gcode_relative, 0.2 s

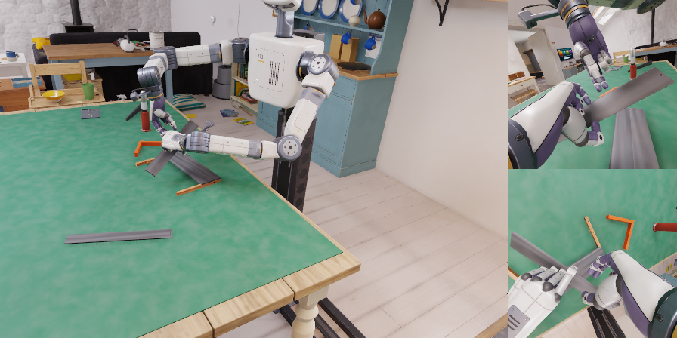R 518 -152 175, -37 61 -70, 6 -74 -67, 37, tips 15 21 125, 23 73 125, 6 73 126, -10 40 67, -22 39 59. L 534 -116 116, -28 -57 -77, -41 80 -44, 24, tips 17 -20 106, 17 -74 108, 6 -45 63, -10 -43 56, -22 -42 51. Base. Camera 1297 1000 733, -66 -59 -46, -69 72 6

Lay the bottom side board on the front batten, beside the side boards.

T1 G91 G1 X0.0 Y0.0 Z0.0 A0.0 B0.0 C0.0 S37.0
T2 G91 G1 X0.0 Y0.0 Z0.0 A0.1 B0.2 C0.0 S9.4
